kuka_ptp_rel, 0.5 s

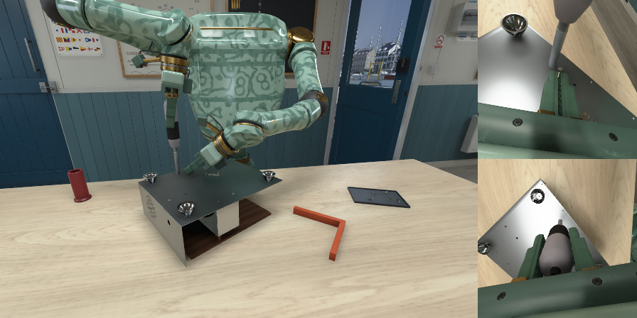R joints 112 46 -111 125 -122 104 -50, 388 -216 255, 3 -18 -98, -100 -9 -1, 31. L joints 54 -1 -69 67 112 -73 133, 393 -179 121, -32 -73 -60, -91 41 0, 2. Torso joints 351. Base. Camera 980 -121 364, -93 13 -35, 14 99 -1

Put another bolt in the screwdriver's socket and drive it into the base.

R: PTP_REL {A1 -0.08, A2 1.19, A3 0.18, A4 1.16, A5 -0.52, A6 -0.64, A7 0.55}
R: GRIP(21.3)
L: GRIP(0.0)
